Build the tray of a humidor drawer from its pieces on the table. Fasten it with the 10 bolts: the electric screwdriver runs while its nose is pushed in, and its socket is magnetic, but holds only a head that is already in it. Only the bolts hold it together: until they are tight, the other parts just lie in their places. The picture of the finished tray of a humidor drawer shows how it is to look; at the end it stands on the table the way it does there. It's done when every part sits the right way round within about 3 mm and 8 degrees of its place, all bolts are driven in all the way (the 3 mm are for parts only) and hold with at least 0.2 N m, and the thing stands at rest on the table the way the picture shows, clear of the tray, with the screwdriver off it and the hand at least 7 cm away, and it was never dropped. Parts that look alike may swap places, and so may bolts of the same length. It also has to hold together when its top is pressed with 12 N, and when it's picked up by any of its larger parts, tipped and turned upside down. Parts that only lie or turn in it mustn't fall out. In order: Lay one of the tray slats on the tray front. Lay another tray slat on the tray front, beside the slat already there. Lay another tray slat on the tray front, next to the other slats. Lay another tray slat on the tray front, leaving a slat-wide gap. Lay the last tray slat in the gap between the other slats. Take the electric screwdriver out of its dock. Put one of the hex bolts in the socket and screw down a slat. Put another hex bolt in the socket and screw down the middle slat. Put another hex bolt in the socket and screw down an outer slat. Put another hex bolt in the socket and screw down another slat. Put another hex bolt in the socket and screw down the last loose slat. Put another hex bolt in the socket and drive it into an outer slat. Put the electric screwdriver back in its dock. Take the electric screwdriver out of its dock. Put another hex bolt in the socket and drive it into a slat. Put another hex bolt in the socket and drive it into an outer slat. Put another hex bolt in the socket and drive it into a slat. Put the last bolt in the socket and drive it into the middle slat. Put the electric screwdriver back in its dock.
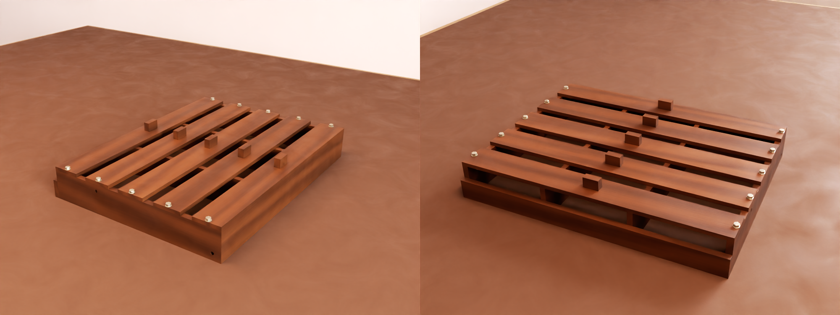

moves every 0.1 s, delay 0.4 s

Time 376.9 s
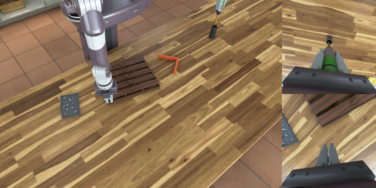C551 R464724425504599510600496503009e456598430 L626697590501600500579500562034e575596577

R502506497498532502500 L470495467496500504500
R502506497498532502500 L470496467495501504500
R502506497498532502500 L470497468495501505500
R502506497498531502500 L469497469496500505500
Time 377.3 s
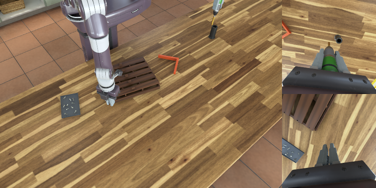C551 R465727423502600505589501455009e459601430 L617693579497600496579505561034e571587572

R501506498498525501500 L469497469496500504500
R501504498499517501500 L470498468495500504500
R500502499499510500500 L470498468495501504500e498492486
L470498468496501504500
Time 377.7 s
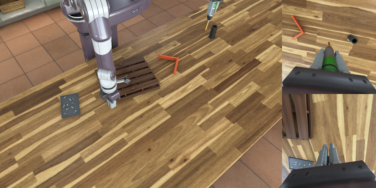C551 R466731422501600502558501419009e461604430 L605692565491599490579514560034e568581566

R499499500500501500500 L470498468496500504500
L469499468495500505500
L468498469495500505500
L470497471495500504500
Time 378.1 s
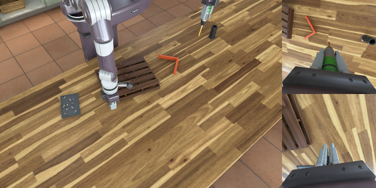C551 R467732421500600500538500407009e463606430 L593692551486598484578521558034e565576560

L471497471496501504500
L470498471496501504500
L470499470495500504500
L470499469495500504500
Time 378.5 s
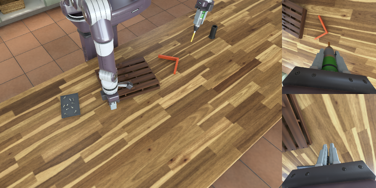C551 R467732421500600500537500407009e463606430 L580692537480596478577529557034e563574553

L471499469495501504500
L472499469495501504500
L471500469495500504500
L470499469496500504500
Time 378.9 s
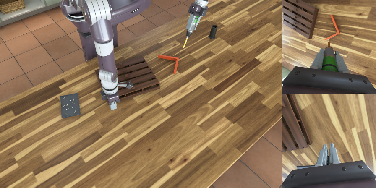C551 R467732421500600500537500407009e463606430 L569692524475593473575536555034e561573546

L469499470496500504500
L469498470495500505500
L470498470495500505500
L470498469495501504500
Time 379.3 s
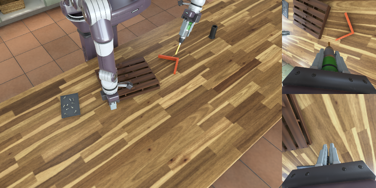C551 R467732421500600500537500407009e463606430 L557692510470590468574543552034e558573537

L470498469495501504500
L471498470495500504500
L471500470495500504500
L471500470495500504500
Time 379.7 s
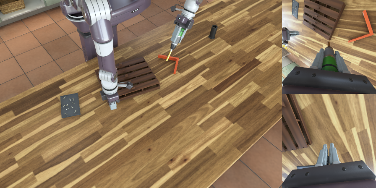C551 R467732421500600500537500407009e463606430 L545692496464586463571551549034e554575527

L471500470495500504500
L471499470495500504500
L471500469496500504500
L472501468496501504500e485511475
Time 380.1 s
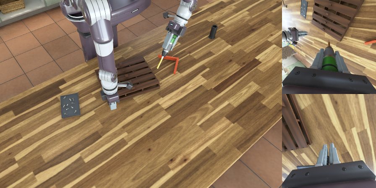C551 R467732421500600500537500407009e463606430 L532693483460581458569557545034e548577517

L473502469495501504500
L473501472495500504500
L477500478496500503500
L483499485497500502500
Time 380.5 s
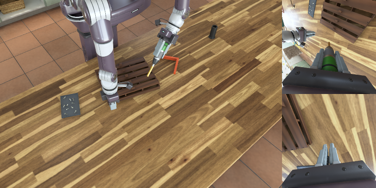C551 R467732421500600500537500407009e463606430 L521694469456577454566563541034e540581508

L490499492
L496498497
hold
L500499501499500501500
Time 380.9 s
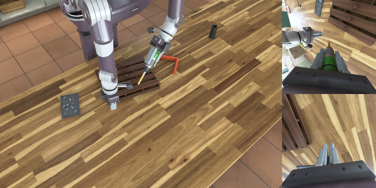C551 R467732421500600500537500407009e463606430 L510694457452572450563568537034e533585499

hold
hold
hold
hold
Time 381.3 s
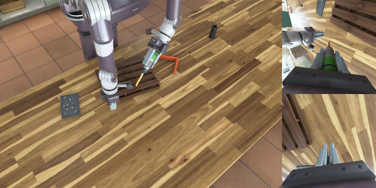C551 R467732421500600500537500407009e463606430 L509694455452571449563569537034e531585498

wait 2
B496497498
B487490494
B476481490
B466473486
B458467483
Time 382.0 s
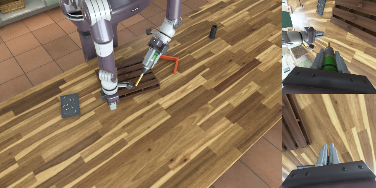C551 R467732421500600500537500407009e463606430 L509695455451571449562569536034e531586498

B454464480
B451463479
B452464480
B455466481
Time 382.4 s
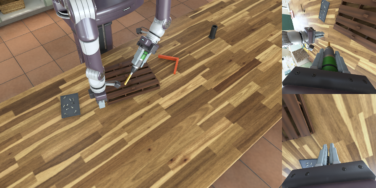C551 R449732424500600500534500406009e448605432 L492695457449570451563570534034e518586499

B461469483
B470476487
B479484491
B490492495
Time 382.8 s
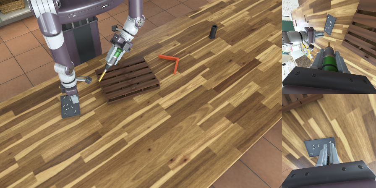C551 R416732432500600500528500404009e417606440 L461695462447571454566569530034e491586502

hold
hold
hold
hold
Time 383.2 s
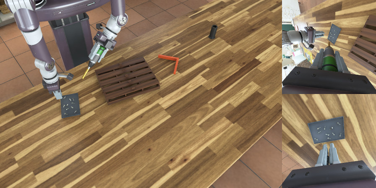C551 R397732437501600500525500403009e396606446 L443694466445571455567569528034e473586505

hold
hold
hold
hold
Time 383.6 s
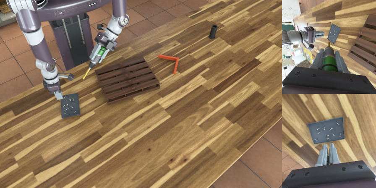C551 R398732437500600500525500403009e395606446 L444695465445570456566570528034e472586505

hold
hold
hold
hold
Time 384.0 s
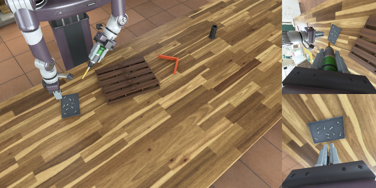C551 R398732437500600500525500403009e395606446 L444695465445571456566569528034e472586505

hold
hold
hold
hold
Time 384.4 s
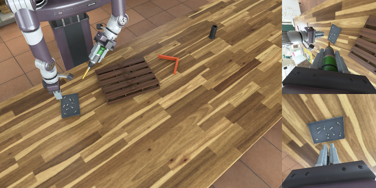C551 R398732437500600500525500403009e395606446 L444695465445571456566569528034e472586505

hold
R500499502 L500499502
R500498503502500498500 L500503501
R499497504505499497500 L500508501
R497495505507495496500 L499515502
R495492507507490496500 L499518502499501500500
R494488508503483497500 L499515502
R494485508498476498500 L500509502
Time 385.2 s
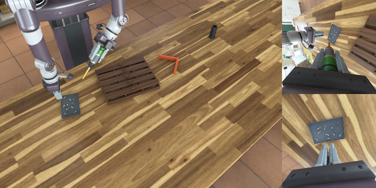C551 R398732437501600501525501403009e394605446 L444695465445571456566569528034e472587504

R493483508495472500500 L500504503
R492484508494471501500
R494488507496477501500
R496491506497484501500 L500498501
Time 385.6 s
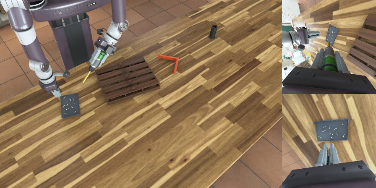C551 R396729439506599510540507408009e390603445 L443703465444570456567570527034e473594501

R496492505497487500500
R496493505497487500500
R496493506498488501500
R497494506498490501500
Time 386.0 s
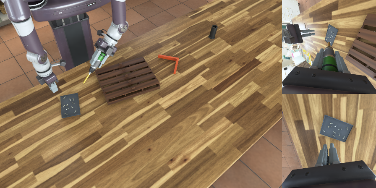C551 R393722441502600504572501430009e390596448 L443704466444570456567570527034e473595501

R498496504499494501500
hold
R500500502500499500500
hold
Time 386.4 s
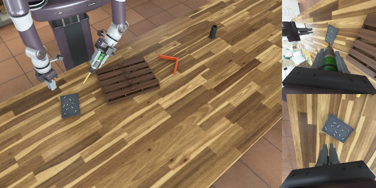C551 R392719442501600501584500446009e389593451 L443704466444570456567570527034e473595501

hold
hold
R500499502
hold
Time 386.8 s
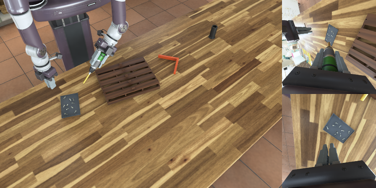C551 R391719442500600500587500451009e389592452 L443704466444570456567570527034e473595501

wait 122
L501498502
R502500502503500499500 L504498504
R504502503505499498500 L509499506
R508506504507494496500 L515500509
R512508502508486495500 L519500512
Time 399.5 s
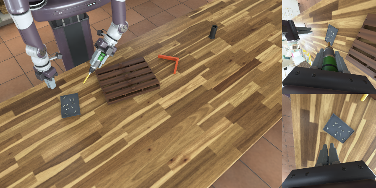C551 R392719442500600500587500451009e389592452 L443704466444570456567570527034e473595501

R514511500504474496500 L517499511500499500500
R515513500499462496500 L512498508
R517514500496455496500 L506498505
R517515499494452496500
